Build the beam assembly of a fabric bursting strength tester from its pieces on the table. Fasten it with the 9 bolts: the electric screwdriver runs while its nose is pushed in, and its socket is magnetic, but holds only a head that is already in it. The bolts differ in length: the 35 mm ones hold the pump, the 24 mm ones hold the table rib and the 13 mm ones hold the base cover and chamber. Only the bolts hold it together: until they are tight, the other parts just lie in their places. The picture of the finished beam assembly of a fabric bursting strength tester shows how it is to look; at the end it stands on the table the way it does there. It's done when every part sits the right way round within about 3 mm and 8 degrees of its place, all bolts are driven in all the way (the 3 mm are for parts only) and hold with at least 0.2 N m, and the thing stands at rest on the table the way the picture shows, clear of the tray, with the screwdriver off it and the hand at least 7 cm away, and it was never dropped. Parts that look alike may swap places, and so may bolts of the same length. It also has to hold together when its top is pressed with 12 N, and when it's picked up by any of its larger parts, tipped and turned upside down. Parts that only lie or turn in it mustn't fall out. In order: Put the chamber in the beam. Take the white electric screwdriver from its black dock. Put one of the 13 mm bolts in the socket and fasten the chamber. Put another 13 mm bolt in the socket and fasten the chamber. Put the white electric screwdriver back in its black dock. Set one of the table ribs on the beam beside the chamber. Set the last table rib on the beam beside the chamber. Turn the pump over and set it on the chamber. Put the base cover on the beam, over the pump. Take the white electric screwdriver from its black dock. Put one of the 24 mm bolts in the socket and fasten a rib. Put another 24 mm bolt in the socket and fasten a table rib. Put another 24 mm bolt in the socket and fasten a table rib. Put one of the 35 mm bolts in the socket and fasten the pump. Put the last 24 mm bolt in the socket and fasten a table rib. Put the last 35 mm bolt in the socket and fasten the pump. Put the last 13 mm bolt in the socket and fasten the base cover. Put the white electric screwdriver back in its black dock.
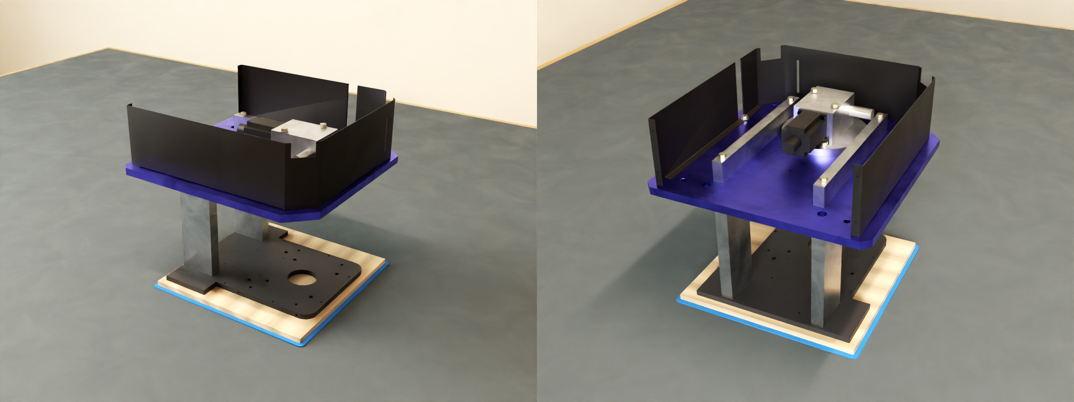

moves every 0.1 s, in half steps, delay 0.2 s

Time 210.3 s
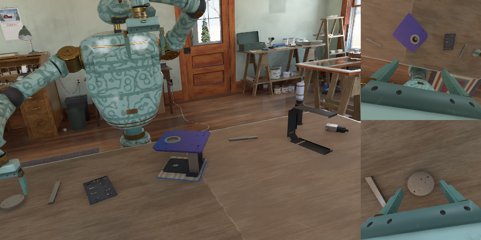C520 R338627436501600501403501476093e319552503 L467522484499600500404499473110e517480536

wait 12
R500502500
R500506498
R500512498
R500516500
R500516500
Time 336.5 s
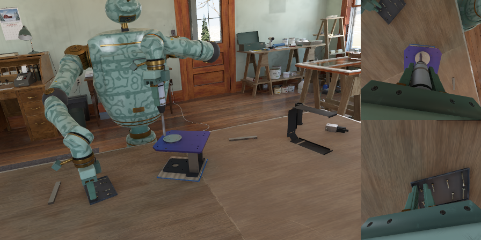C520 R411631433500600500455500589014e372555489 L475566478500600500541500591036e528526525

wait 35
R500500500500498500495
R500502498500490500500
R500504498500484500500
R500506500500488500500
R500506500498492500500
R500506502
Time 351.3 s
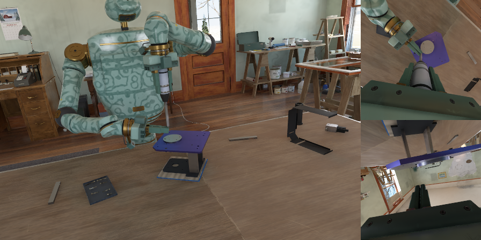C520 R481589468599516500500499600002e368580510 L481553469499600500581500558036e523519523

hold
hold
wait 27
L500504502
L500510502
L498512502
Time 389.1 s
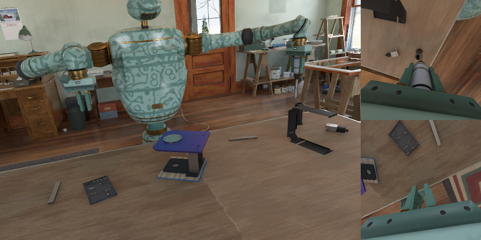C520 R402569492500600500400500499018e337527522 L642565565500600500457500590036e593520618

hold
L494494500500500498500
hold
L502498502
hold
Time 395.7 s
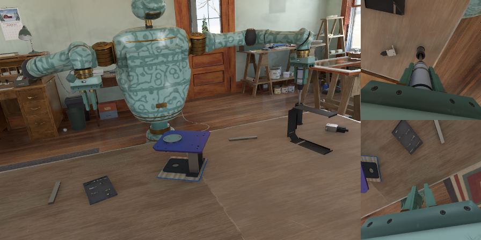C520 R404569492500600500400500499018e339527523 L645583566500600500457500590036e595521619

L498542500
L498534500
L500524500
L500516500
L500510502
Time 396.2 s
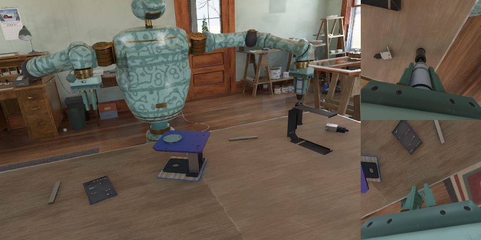C520 R404569492500600500400500499018e339527523 L645595566500600500457501590036e596523617

L500504502
hold
L498496500
hold
hold
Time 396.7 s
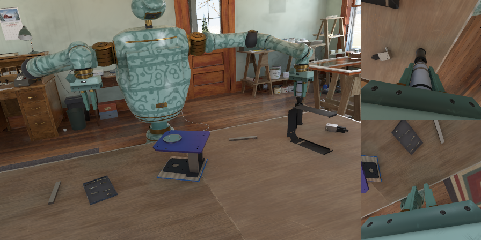C520 R404569492500600500400500499018e339527523 L645597566500600500457500590036e596523617

hold
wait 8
L498500500
L498502500
L500504500
L500506500
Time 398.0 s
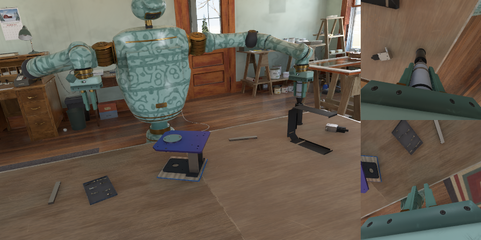C520 R404569492500600500400500499018e339527523 L645598566500600500457501590036e596523617

L500506502
L500504502
L500504500
L498504500
L498504502
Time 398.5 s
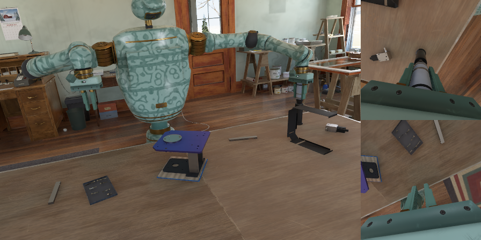C520 R404569492500600500400500499018e339527523 L645600566500600499457501590036e596524616

L500502502
hold
hold
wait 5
L500500502500500500526
hold
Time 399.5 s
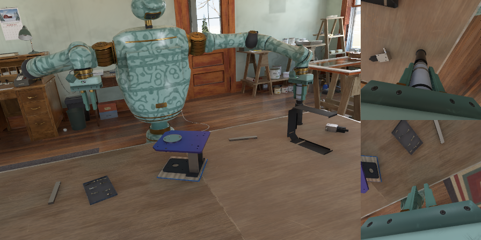C520 R404569492500600500400500499018e339527523 L644601566500600499457501590036e596524616

hold
hold
hold
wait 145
R496502498 L500496500
R490508492500498500505 L500490500
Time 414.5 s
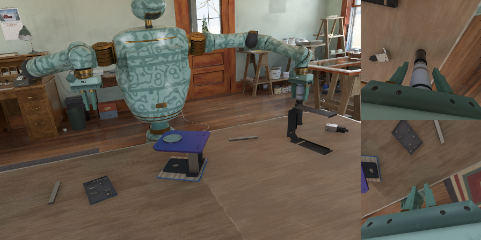C520 R404569492500600500400500499018e339527523 L645601566500600499457501590062e596524616

R482518484 L500480502
R474526476500496500500 L498470500
R466536470500494500500 L498462500
R462542464500494500503 L500456500
R460544462498494500500 L502452500
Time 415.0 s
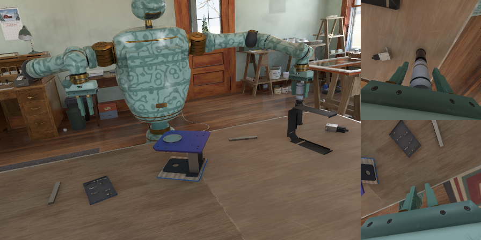C520 R397577486500600501400500496026e338528526 L644593566500600499457501590062e596523617

R460546462498494500504 L500452500
R460546462500494500500 L498450500
R460546462498492500504 L496450500
R462548462498492500500 L484448498
R462550460498494500500 L470446494
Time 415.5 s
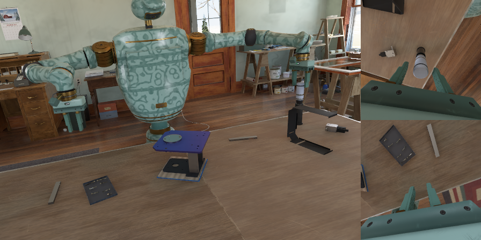C520 R387588477500600501401501490034e336531528 L644581566500600499457501590062e595520620

R466548462498494500500 L452452486
R466550462498494500500 L436460478
R466552464498494500500 L420470472
R466552464498492500505 L408480468e496502512
R468554466498492500500 L404488466
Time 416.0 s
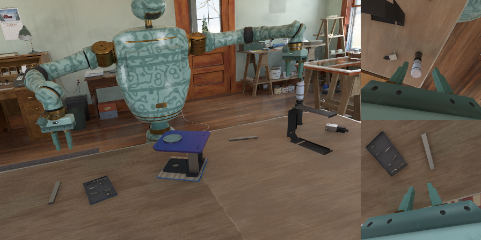C520 R377604465501600501401501483034e339536526 L627568560501600499457501590062e594518625

R472558468500494500500 L402492464
R474558472498494500497 L402494466
R478560480498494500500 L402496466
R484556486 L400498466
R490550490498496502500 L400500464
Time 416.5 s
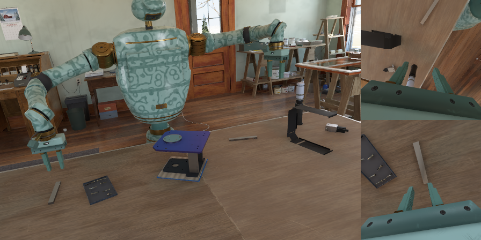C520 R370619458501600501403501477036e343544523 L603567552501600499457501590062e594518624

R496536494 L400504464
R500524498500498500500 L400508466e512514448
R500512500 L400508466
R500504502 L402508466e508514432
R500502502 L412510470
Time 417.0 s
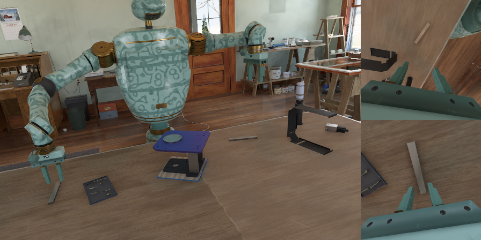C520 R368628457500600501403501475036e346548522 L574568542500600500457500590062e597522612

L422508474
L440508482
L462504488
L480500494
L492498500500500500500
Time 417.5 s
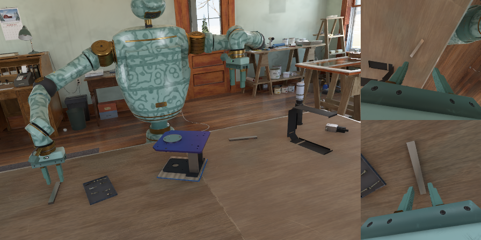C520 R368628457500600501403500475036e347548522 L558570536500600500456500590062e597526596

hold
L500500500
hold
hold
hold
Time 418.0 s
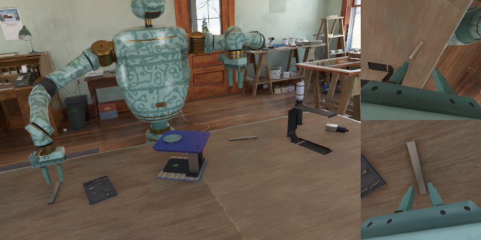C520 R368628457500600500403500475036e347548522 L557570536500600500456500590062e597526595

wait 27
R500500500
R500504500
R500510500
R500516500
R500520500500502500500
R498516500
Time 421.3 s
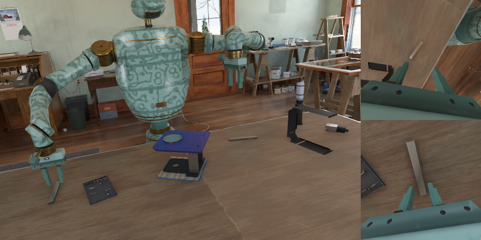C520 R368630457500600501403501475036e347549521 L557570536500600500456500590062e597526595

R498510500
R498508500
R500506500
R500504500
R500502502
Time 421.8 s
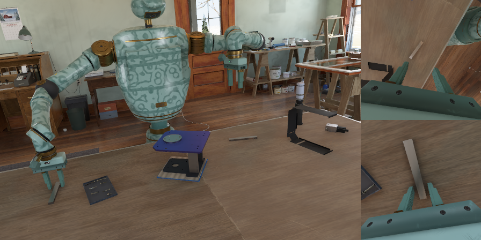C520 R368634456500600501403500476036e349551521 L557570536500600500457500590062e597526595

hold
R500500500
R500500500500500500464
hold
hold
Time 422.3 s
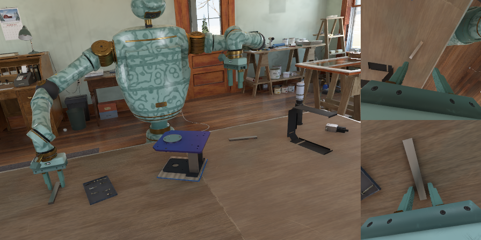C520 R368634457500600501403500476027e349551521 L557570536500600500456500590062e597526595

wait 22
R500496500 L498498500500498502500
R502492500 L492498494500496504500
R502484500 L482496486502492506497
R504472502498496500500 L466494476504484512500
R510458504498490496500 L454492468504478518492e496498456
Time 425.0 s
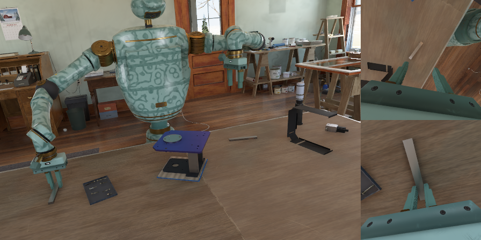C520 R368633457500600501403500476017e348550521 L555569535498600500454499589062e597526593

R522446508498480494500 L446490462506474520500
R538440514498468490500 L442488460508472522492
R556436516496454486500 L440490460508472524500
R570442522494444486500 L438492460510472524492
R580450526490440484500 L436492460510472522500
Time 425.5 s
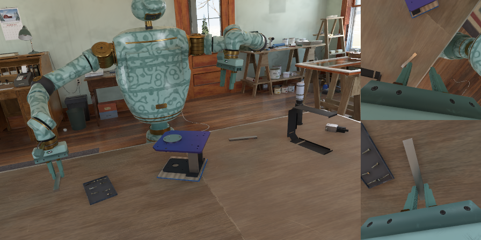C520 R377619459507600498412506453017e343545524 L540567524478597505435482574045e594527579

R588456528488438484500 L434494458512472522494
R592458530488438484500e500490500 L434496458514472524500
R596462530486438484500 L434498460514472524497
R596464530482440484500 L434500462516472522500
R594468532480440484500 L432504464518474522500e474528458
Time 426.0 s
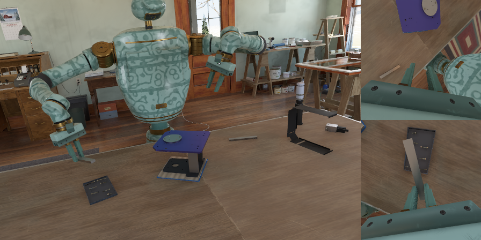C520 R398607466521598496448508415017e342542524 L524565513458591508425461554028e588529566

R596468530480440484500 L432504466518474522500
R598466530478442484500 L432510470518474522500
R596466530474444484500 L434516474518476520500
R596466532472444486500 L436522480518480518500
R594468530472446486500 L448524488514484516500
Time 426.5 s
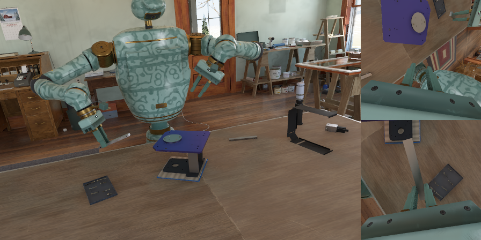C520 R427598475539592493508489401017e346547521 L503567503438577511426437523028e581536555

R598468528470446486500 L458524496510488512500
R598472528468446486500 L472518500506492506500
R598472530464448488500 L484512502
R594468528464450488500 L492506502
R592466530464450488500 L496504502
